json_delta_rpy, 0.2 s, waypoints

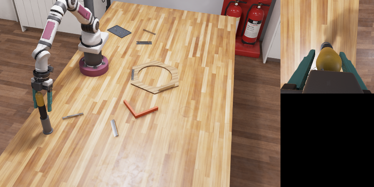R -36 -514 149, -2 -28 -96, -100 6 0, 56. Camera 603 -1361 1107, -17 73 -66, 97 25 2

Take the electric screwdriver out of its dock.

{"arm": {"position": {"x": -0.4, "y": -7.8, "z": -0.4}, "rotation": {"roll": -0.7, "pitch": 0.1, "yaw": 0.1}}}
